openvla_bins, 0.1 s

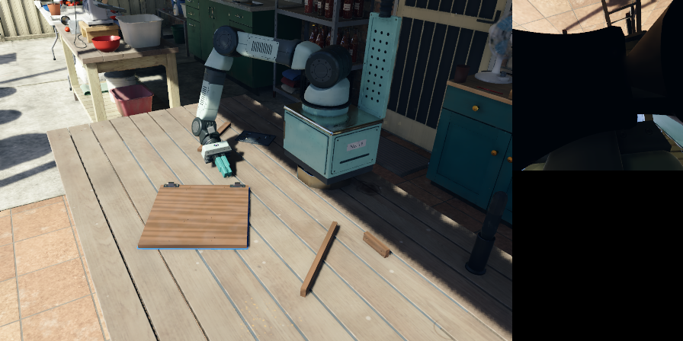R -102 7 1427, 42 76 -51, 89 -22 40, 6. Camera 729, 0 -87 -49

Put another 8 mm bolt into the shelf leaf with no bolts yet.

129 123 124 132 126 131 0
